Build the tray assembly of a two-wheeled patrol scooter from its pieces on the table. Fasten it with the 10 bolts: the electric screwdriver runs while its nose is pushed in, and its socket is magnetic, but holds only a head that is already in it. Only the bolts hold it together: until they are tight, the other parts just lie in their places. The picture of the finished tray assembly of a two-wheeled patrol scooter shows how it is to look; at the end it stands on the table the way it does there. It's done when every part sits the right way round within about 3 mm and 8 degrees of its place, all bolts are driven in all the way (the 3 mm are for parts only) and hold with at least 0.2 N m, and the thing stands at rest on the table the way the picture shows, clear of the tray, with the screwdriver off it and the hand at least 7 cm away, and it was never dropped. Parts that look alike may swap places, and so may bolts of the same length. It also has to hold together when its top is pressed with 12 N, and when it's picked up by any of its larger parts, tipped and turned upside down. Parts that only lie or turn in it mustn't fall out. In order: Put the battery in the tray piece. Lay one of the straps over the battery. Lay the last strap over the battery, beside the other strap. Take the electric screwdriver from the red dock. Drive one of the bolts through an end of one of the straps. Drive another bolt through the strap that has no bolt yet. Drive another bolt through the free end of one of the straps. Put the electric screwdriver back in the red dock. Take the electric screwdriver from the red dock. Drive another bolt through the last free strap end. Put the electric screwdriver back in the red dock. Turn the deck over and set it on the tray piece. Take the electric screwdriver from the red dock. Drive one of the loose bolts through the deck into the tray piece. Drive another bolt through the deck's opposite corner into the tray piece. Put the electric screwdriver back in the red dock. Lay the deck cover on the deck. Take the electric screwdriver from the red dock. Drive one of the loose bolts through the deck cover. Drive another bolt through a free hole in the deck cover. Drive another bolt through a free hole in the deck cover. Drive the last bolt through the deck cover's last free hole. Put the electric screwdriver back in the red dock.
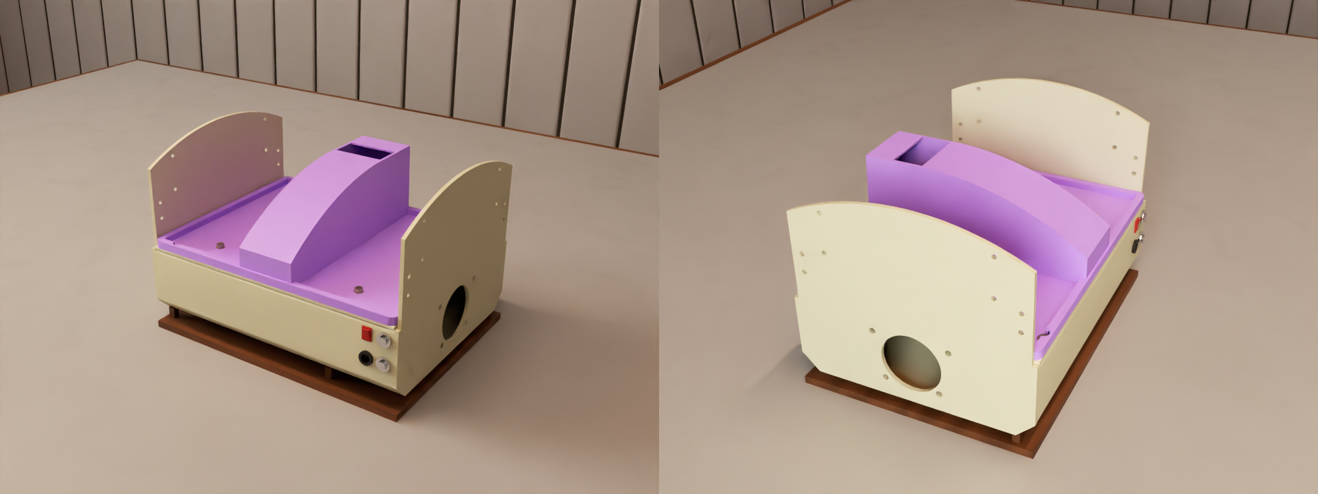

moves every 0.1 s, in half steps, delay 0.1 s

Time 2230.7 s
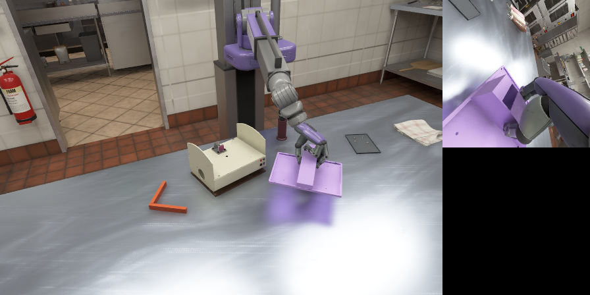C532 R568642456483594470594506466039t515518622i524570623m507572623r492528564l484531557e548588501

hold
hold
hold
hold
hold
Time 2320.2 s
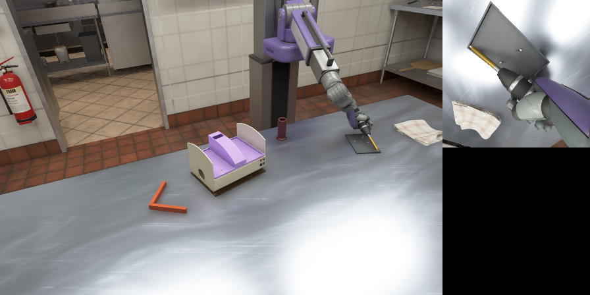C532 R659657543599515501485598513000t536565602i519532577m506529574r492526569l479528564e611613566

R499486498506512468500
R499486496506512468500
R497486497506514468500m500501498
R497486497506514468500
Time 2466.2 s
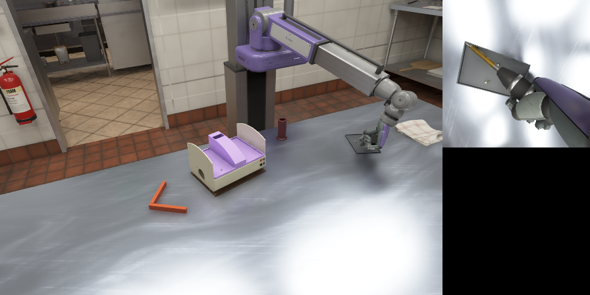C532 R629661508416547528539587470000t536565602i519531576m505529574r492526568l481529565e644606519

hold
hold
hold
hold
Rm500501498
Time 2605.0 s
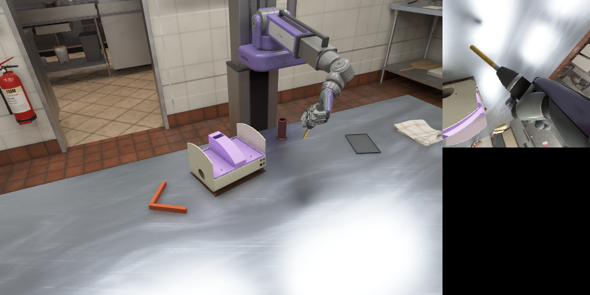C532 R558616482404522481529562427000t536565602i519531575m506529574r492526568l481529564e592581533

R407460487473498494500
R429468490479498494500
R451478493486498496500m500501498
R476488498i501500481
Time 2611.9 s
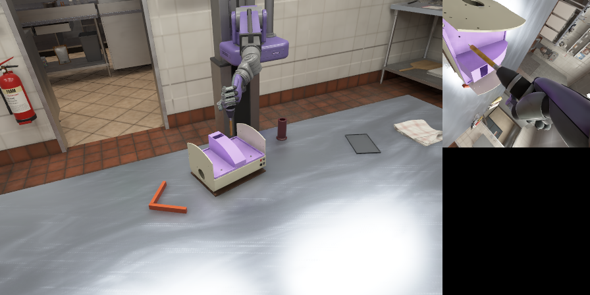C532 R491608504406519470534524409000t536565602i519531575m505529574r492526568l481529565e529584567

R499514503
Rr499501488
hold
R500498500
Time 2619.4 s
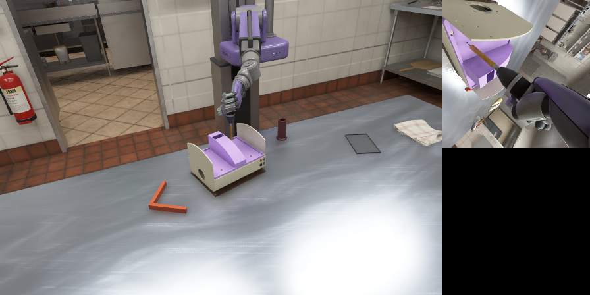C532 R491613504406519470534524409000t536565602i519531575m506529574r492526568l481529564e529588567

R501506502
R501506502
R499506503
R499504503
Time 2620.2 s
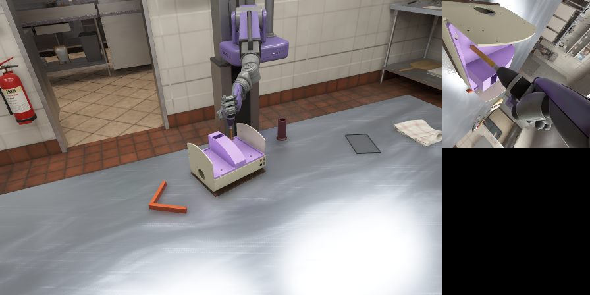C532 R491615504407519470534524409000t536565602i519531575m505529574r492526568l481529564e529590567

hold
hold
hold
Rl504501498
hold
Rt498504498
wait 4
R498500501t498505498
R498502501
R498504501
hold
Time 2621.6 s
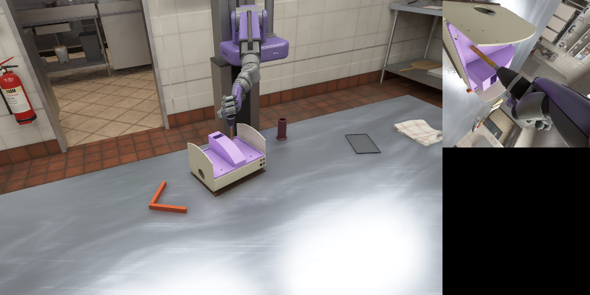C532 R491615504407520470534524409000t536565602i519531575m505529574r491526568l481529564e529590567

R498504501
Rm500501498
Rl504502498
hold
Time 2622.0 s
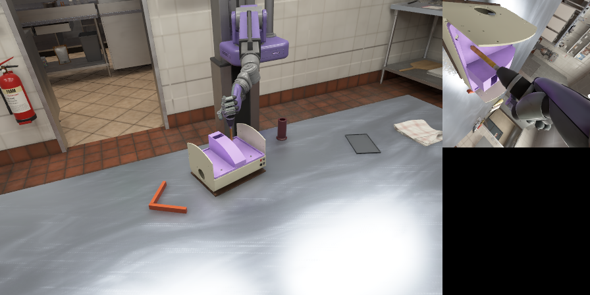C532 R490616504407520470534524409000t536565602i519531575m505529574r491526568l481529564e529590567

Rm500500498
hold
hold
hold
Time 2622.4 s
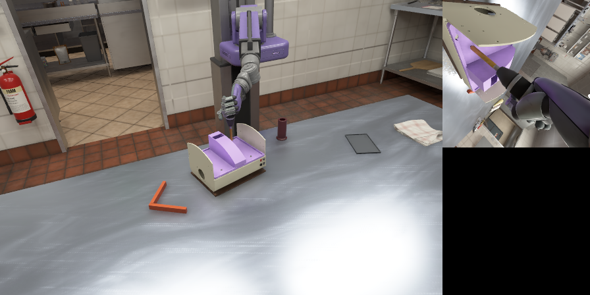C532 R490616504407520470534524409000t536565602i519531575m505529574r491526568l481529565e529590567

Rt498506496l504501498
hold
Ri501500482
Rr500501489
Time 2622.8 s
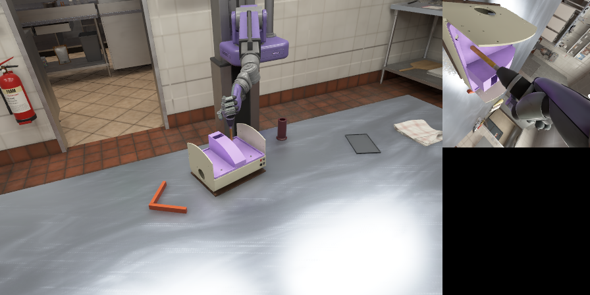C532 R490616504407520470534524409000t536565602i519531575m505529574r491526568l481529565e529590567

R499504503m500499498
hold
hold
Rm501500498
R500502500t498505497
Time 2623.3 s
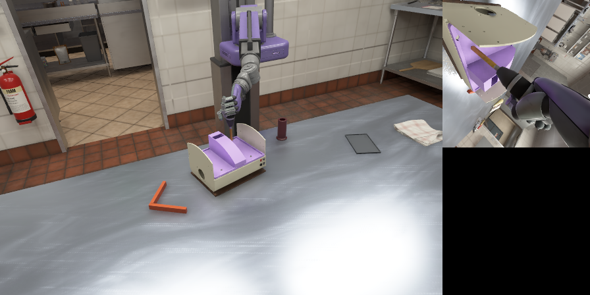C532 R490616504407520470534523409000t536565602i519531575m505529574r492526568l481529565e529590567

hold
hold
Rm500500498
R498504501
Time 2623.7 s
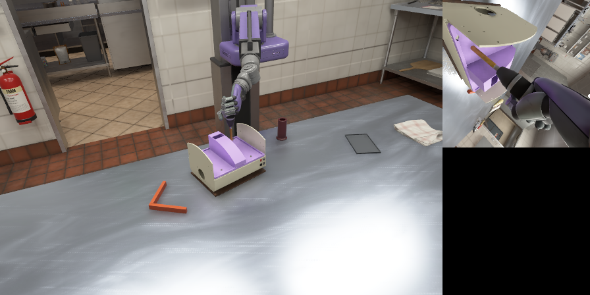C532 R490616504407520470534524409000t536565602i519531575m506529574r492526568l481529565e529590567

hold
hold
hold
hold
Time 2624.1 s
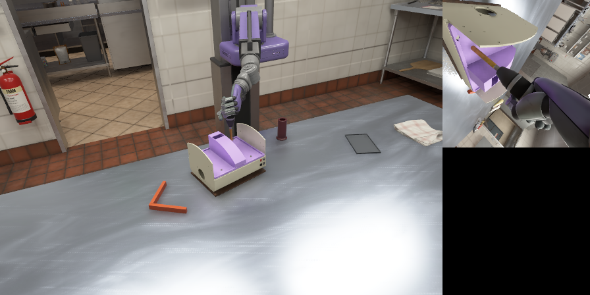C532 R490616504407520470534524409000t536565602i519531575m506529574r492526568l481529565e529590567

hold
Rm499500498
Rl504500498
hold
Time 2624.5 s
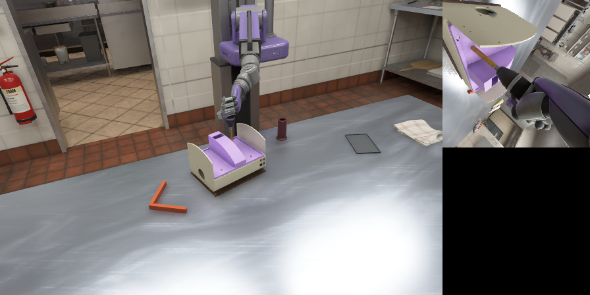C532 R490616504407520470534524409000t536565602i519531575m505529574r492526568l481529565e529590567

hold
hold
hold
Rt497505497m501500498r499501488l504501497
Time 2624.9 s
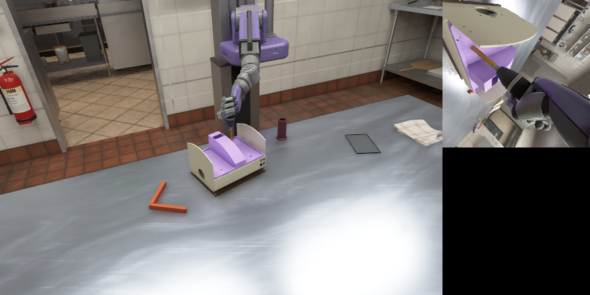C532 R490616504407520470534524409000t536565601i519531575m506529574r492526568l481529564e529590567

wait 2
Rl504502498
hold
R501504502
hold
R500502500
hold
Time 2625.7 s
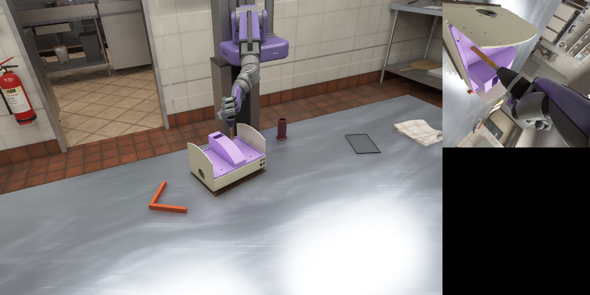C532 R490617504407520470534524409000t536565601i519531575m506529574r492526568l481529564e529591567

R498502501
hold
hold
R500504500t498505497m500500498
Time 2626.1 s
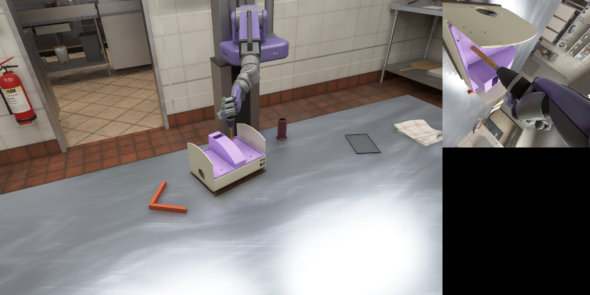C532 R490617504407520470534524409000t536565601i519531575m506529574r492526568l481529564e529591567

hold
hold
R499502503
Rr500501489
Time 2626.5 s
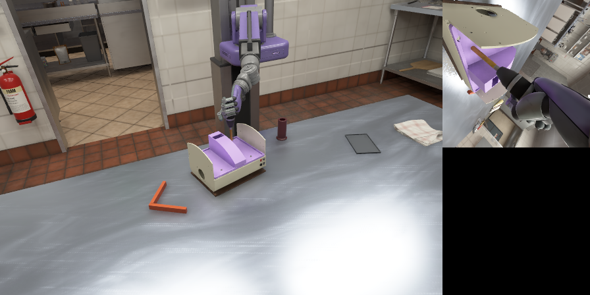C532 R490617504407520470534524409000t536565601i519531575m506529574r491526568l481529565e529591567

hold
hold
R500504500t498506497
hold
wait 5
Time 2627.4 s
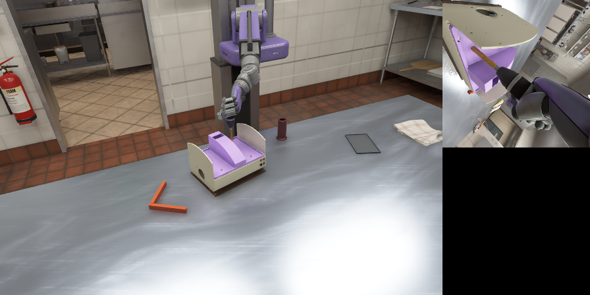C532 R490617504407520470534524409000t536565602i519531575m506529574r492526568l481529564e529591567

hold
hold
Rl504501498
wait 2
R498502501
R498500501
R498496501
R500488500
R500482500
R500472500m499500498
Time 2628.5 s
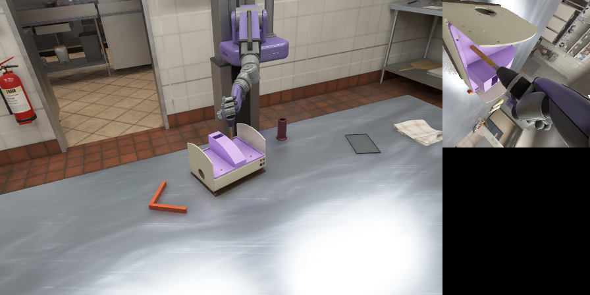C532 R490615504407520470534524409000t536565602i519531575m506529574r492526568l481529565e529590567

R499468503i501500481
R499472503
R499478503
R501486502
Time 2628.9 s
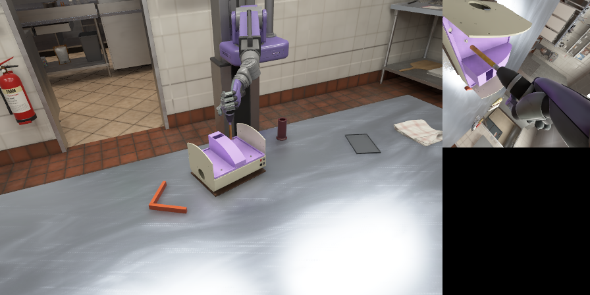C532 R490610504407519470534524409000t536565602i519531575m505529574r492526568l481529565e529585567

Rm501500497
Rr499501489
Rl504501497
hold
hold
Rm500500498
hold
hold
hold
hold
hold
hold
Rr499501488
hold
hold
Rl504501498
hold
Rt498505497
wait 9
Rm500499498
hold
hold
hold
Rm500500498
hold
hold
hold
hold
hold
Rl504502498
Rr500501488
hold
hold
hold
hold
Rm500501498
hold
Rr499501488
Ri500501481
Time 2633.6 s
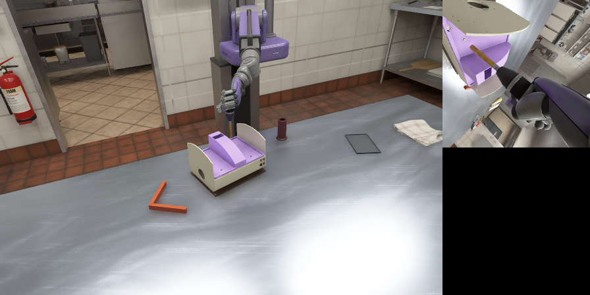C532 R490610504406519470534524409000t536565602i519531575m505529574r492526568l481529564e529585567

Rm500500498
Rl504501497
hold
hold
hold
hold
Rm500499498
Ri501500481
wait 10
Rl504500498
hold
Rm501500498
hold
Rl504501498
hold
R499490503
R499478503l504502498
R501464504499502498500m500500498
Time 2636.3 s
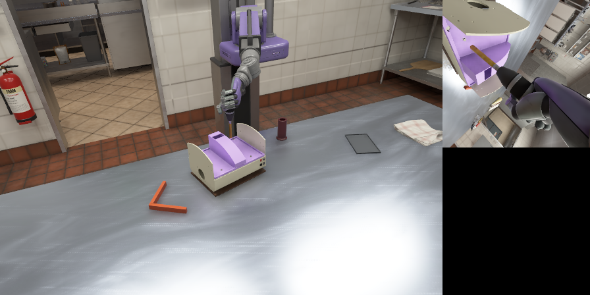C532 R490609504406519470534524409000t536565602i519531575m506529574r492526568l481528564e529584567

R506452506
R512444511499504498500
R516442516m499501497
R523444518500504500500
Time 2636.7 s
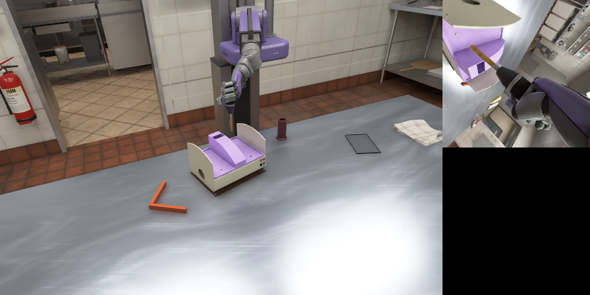C532 R492599505406519472532523408000t536565602i519531575m506529574r492526568l481529565e531576569

R528446520500506500500
R531454523500508500500m500500498
R534464526500508500500
R537480530500510500500
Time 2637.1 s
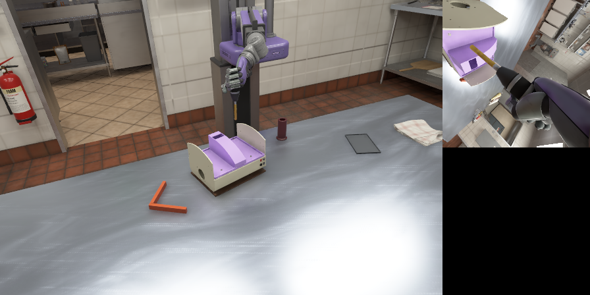C532 R498590510405519475529523407000t536565602i519531575m505529574r492526568l481529565e537568572

R543492532499512498500
R547504533499512498500
R550512534500510500500
R553516537502512499500
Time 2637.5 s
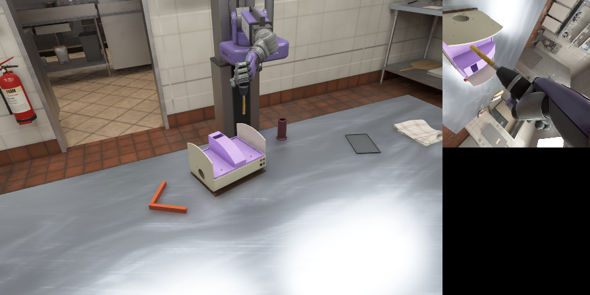C532 R506589516403519482522523405000t536565602i519531575m505529574r492526568l481529565e547569575

R557518542502514499500i501500481m501499498
R564522546499516498500
R572526551499516498500
R578528556499518498500
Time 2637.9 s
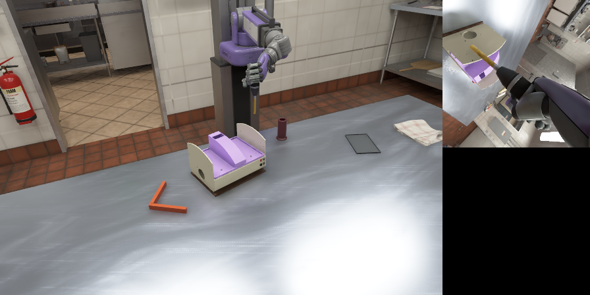C532 R519594525402519491513523404000t536565602i519531575m506529574r492526568l481529565e560573580

R581530559501520497500
R582530561501520497500m500500498
R582528561501520497500
R576528556502520499500l504501497
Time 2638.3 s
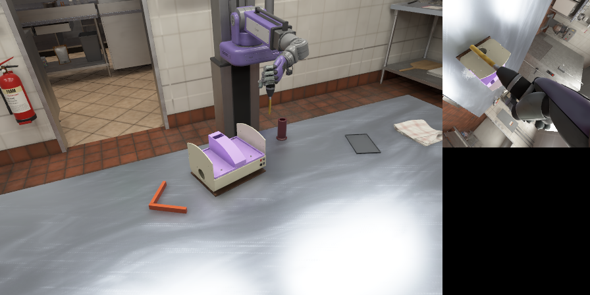C532 R535600537402519503502523403000t536565602i519531575m506529574r492526568l481529565e576578585

R567524549500518500500
R553518537499514498500
R534512526501510497500
R518506515m499500498
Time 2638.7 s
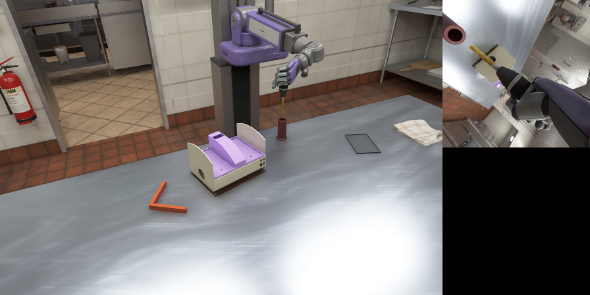C532 R548604546402518512492522403000t536565602i519531575m506529574r492526568l481529564e587581587

hold
hold
R498498501
hold
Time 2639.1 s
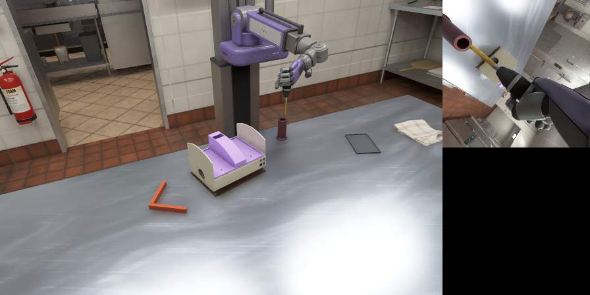C532 R549605547403519514490523403000t536565602i519531575m505529574r492526568l481529564e588582587

hold
hold
Rm501500498
Rt497505497
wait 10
Rt498505497l504501498
hold
Rm499500498
hold
hold
hold
hold
Rm501500498r499502488
Ri501501482
hold
hold
hold
hold
hold
hold
R498498501
R496504501
R495510504
R493520504
R493532504
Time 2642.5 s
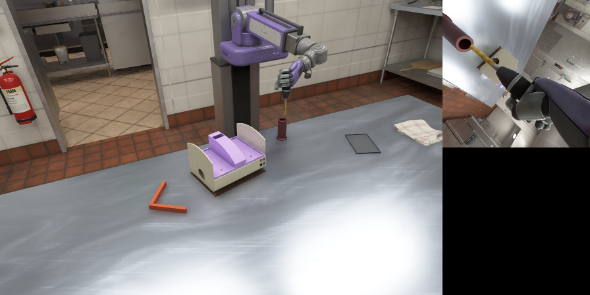C532 R549608547403519514490523403000t536565602i519531575m506529574r492526568l481529565e587584588

R492546503499500498500
R492554503m499501498
R495560504
R497560503l503502498
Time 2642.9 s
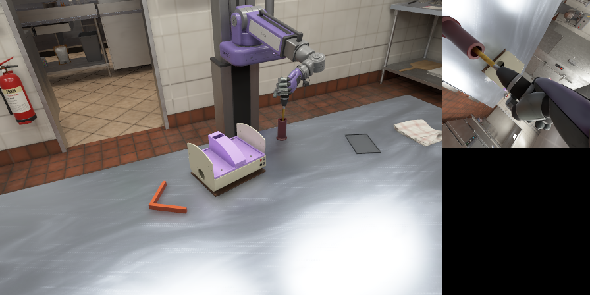C532 R548618548403518514490523403000t536565602i519531575m505529574r492526568l481529565e586592588

R498554501m500500498
R497546499
R498534501i500500481r500501488
R498520501
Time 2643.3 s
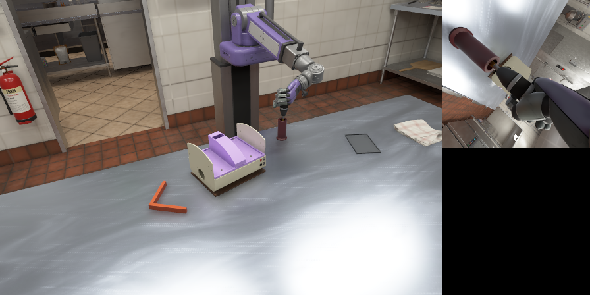C532 R548628548403518514490523403000t536565602i519531575m505529574r491526568l481530565e587601587

R499508503l504501497
Rm501499498
hold
Ri501500481
Rl504500498
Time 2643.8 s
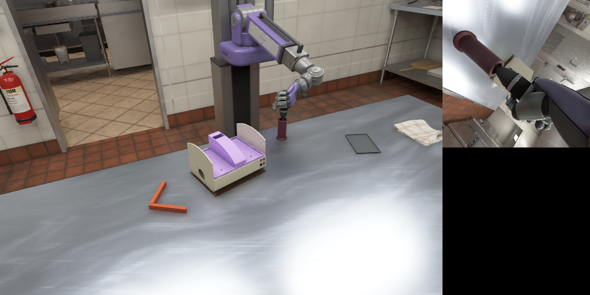C532 R548630548403519514490523403000t536565602i519531575m506529574r492526568l481529564e587602587

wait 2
R500498500499500498500
hold
R498498501
R498500501m500500498
R498504501
R498506501
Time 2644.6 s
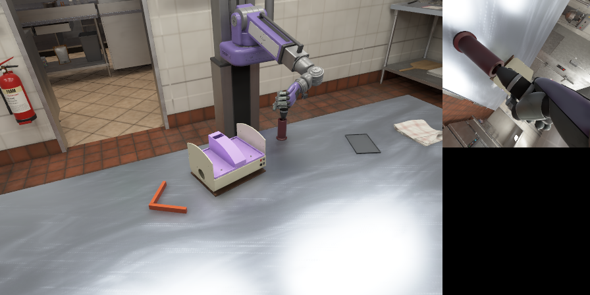C532 R548630548403519514490523403000t536565602i519531575m506529574r492526568l481529564e587602587

R498506501l504501498
R498506501
R499508503
R499510503
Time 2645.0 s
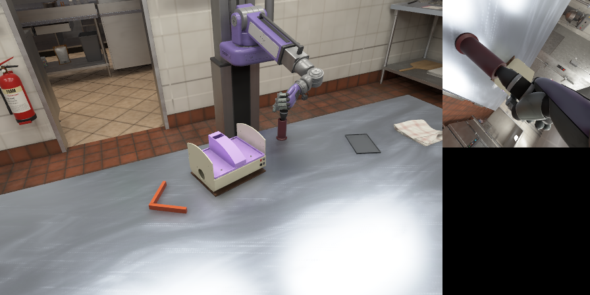C532 R548632548403519514490523403000t536565602i519531575m506529574r492526568l481529564e587603587

R498498501
R500496500
hold
Rm499500498
